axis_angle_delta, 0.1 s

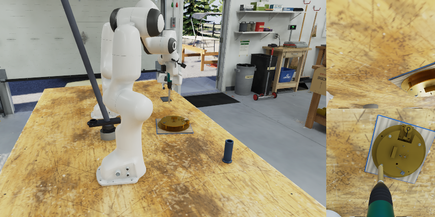R 411 88 311, 3 1 -100, 0 -100 -1, 29. L 489 340 161, -32 -34 -88, 64 -76 6, 60. Camera -75 -1236 654, 29 88 -37, 95 -32 0

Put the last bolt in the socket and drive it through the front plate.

right position: -2.1 -3.9 -0.9; rotation: -0.93 0.29 -0.21 0.5; gripper: 0.1
left position: 0.0 3.1 0.5; rotation: 0.54 -0.64 -0.54 21.2
